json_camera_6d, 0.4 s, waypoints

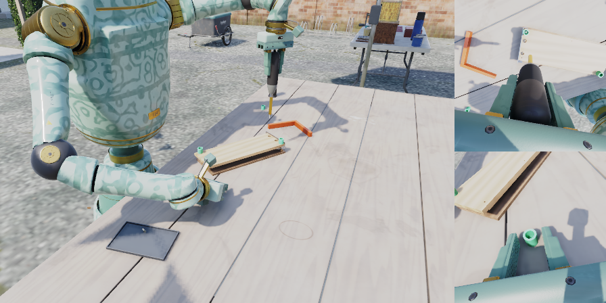R -26 101 973, 39 3 92, 90 21 -38, 32. L 151 -267 1081, -1 88 48, -87 23 -43, 36. Base. Camera 577, 0 -88 -48
{"right": {"position": [-0.026, 0.101, 0.973], "rotation": [0.207, -0.977, -0.050, 0.899, 0.211, -0.384], "gripper": 0.032}, "left": {"position": [0.151, -0.267, 1.081], "rotation": [0.486, 0.425, -0.764, -0.874, 0.229, -0.428], "gripper": 0.036}, "base": [0.000, 0.000, 0.000]}

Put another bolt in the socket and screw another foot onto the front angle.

{"right": {"position": [-0.025, 0.103, 0.979], "rotation": [0.204, -0.978, -0.052, 0.899, 0.208, -0.385], "gripper": 0.026}, "left": {"position": [0.151, -0.268, 1.080], "rotation": [0.486, 0.425, -0.763, -0.874, 0.230, -0.428], "gripper": 0.025}, "base": [0.000, 0.000, 0.000]}
